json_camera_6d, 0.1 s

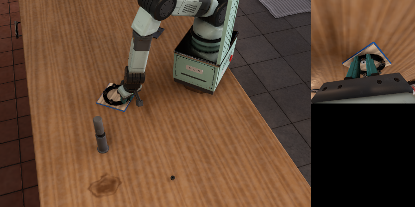R -133 -21 1532, -23 41 88, -77 47 -42, 21. Camera 1928, 0 -66 -75
{"arm": {"position": [-0.133, -0.021, 1.532], "rotation": [0.591, 0.779, -0.210, -0.774, 0.474, -0.421], "gripper": 0.021}}

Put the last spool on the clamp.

{"arm": {"position": [-0.133, -0.029, 1.522], "rotation": [0.593, 0.777, -0.212, -0.774, 0.476, -0.418], "gripper": 0.021}}
